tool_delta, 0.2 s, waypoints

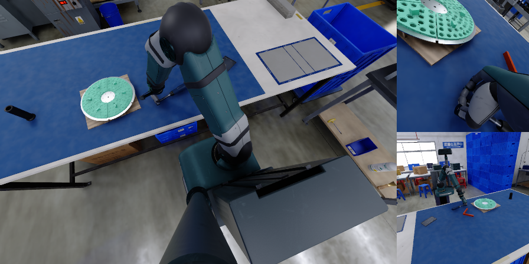R -246 675 445, 4 96 -26, -53 25 81, 0, tips 18 40 106, 19 53 107, 7 45 63. Base. Camera 676, 0 93 36, 100 0 0

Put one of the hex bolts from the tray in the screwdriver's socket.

R498500501499500499500t501506497i501494497m500499501 B500500500
